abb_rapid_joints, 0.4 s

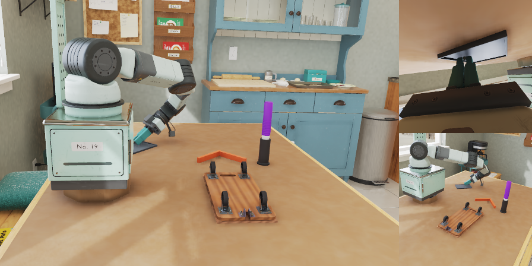R joints -40 97 59 57 -30 85 -125, 104 440 22, -71 -34 -62, 43 -90 0, 6. Camera 144 -1026 453, 14 95 -26, 99 -14 4
MoveAbsJ [-40.2,97.5,59.2,56.6,-30.3,85.4,-124.6], vmax, fine, tool0;
g_MoveTo 6.4;

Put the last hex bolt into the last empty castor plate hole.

MoveAbsJ [-39.6,96.4,59.3,58.0,-30.0,85.3,-124.0], vmax, fine, tool0;
g_MoveTo 0.0;
